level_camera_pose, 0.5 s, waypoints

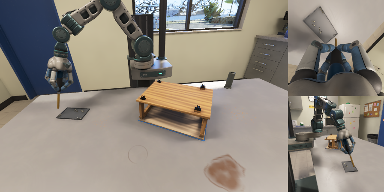R -462 292 619, -25 93 -27, -97 -26 -2, 18, tips 0 -18 155, 19 0 155, 0 18 155, -19 0 155. Base. Camera 448, -2 51 86, 100 4 0
R384573405475593473403474498018t500500500i500500500m500500500r500500500 B500500500

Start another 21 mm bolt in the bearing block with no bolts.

R375569397497600499400497495003t501520488i465499474m504469479r532499477
